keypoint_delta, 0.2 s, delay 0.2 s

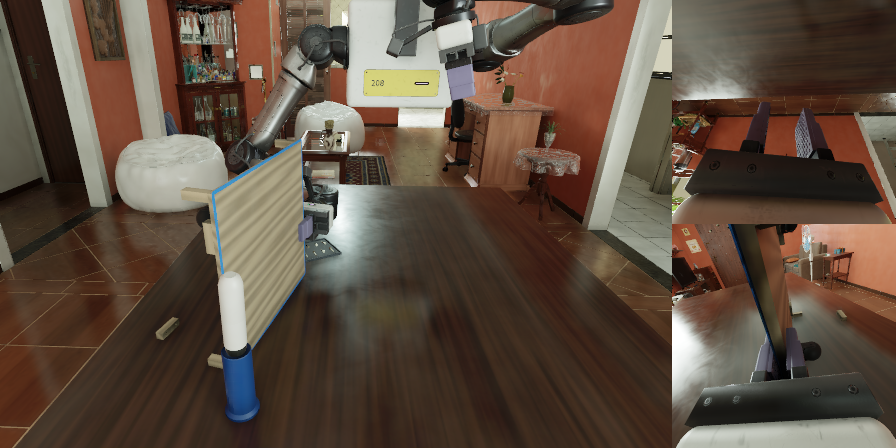R -77 343 778, -28 0 -96, -96 -1 28, 10. L 217 58 733, 24 97 -8, 31 0 95, 34. Base. Camera 466, 0 39 92, 100 -1 0

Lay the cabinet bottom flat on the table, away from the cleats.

R564501501494498502512498496 L500500500501499499500499499 B500500500
